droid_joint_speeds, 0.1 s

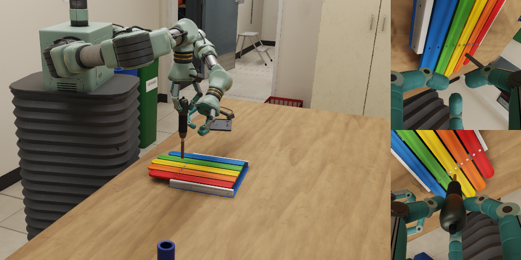R joints 106 40 -94 118 -112 110 29, 422 -167 994, 0 0 -100, -98 -22 0, 28, tips 0 -25 144, 18 10 143, -18 10 143. L joints 91 22 -114 88 -44 49 -37, 461 -59 871, -29 -71 -64, 67 -63 40, 23, tips 0 22 129, 16 -9 127, -16 -9 127. Torso joints 316. Base. Camera 621 -1565 1421, -10 94 -34, 99 12 2

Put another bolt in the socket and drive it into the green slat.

[0.05, -0.22, 0.08, -0.28, 0.11, 0.04, -0.01, 0.91, 0.000, 0.000, 0.000, 0.000, 0.000, 0.000, 0.000, 0.000, 0.000, 0.34, 0.31, -0.27, 0.16, -0.28, 0.34, -0.24, 0.80, 0.000, 0.048, 0.029, 0.060, -0.033, 0.044, -0.057, -0.033, 0.044, -0.010, 0.000, 0.000, 0.00]
